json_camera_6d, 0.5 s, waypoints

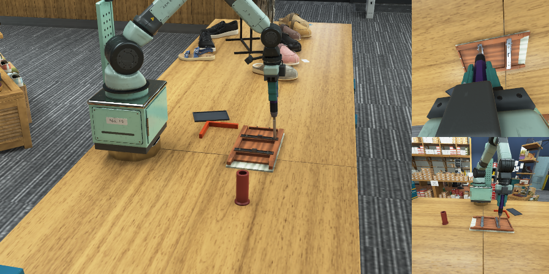R 246 -150 1953, 8 91 41, -25 42 -87, 27. Camera 901, -1 -90 -43
{"arm": {"position": [0.246, -0.150, 1.953], "rotation": [0.964, 0.030, -0.263, -0.251, 0.422, -0.871], "gripper": 0.027}}

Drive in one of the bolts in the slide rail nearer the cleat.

{"arm": {"position": [0.246, -0.156, 1.951], "rotation": [0.964, 0.030, -0.263, -0.251, 0.422, -0.871], "gripper": 0.000}}
